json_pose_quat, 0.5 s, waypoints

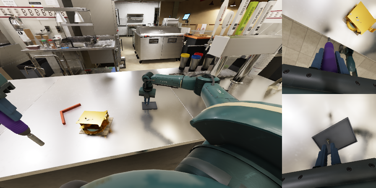R 508 -376 39, 0 0 -100, -73 -68 0, 10. L 449 172 311, 0 1 -100, -17 -99 0, 30. Base. Head -34 38. Camera 101 -48 526, 65 -44 -62, -56 -83 0
{"right": {"position": [0.508, -0.376, 0.039], "rotation": [0.000, -0.917, 0.399, -0.002], "gripper": 0.010}, "left": {"position": [0.449, 0.172, 0.311], "rotation": [0.002, -0.996, 0.086, 0.001], "gripper": 0.030}, "base": [0.000, 0.000, 0.000], "head": [-0.594, 0.663]}

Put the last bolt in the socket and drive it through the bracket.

{"right": {"position": [0.506, -0.374, 0.015]}, "left": {"position": [0.449, 0.172, 0.312], "gripper": 0.015}, "head": [-0.591, 0.663]}
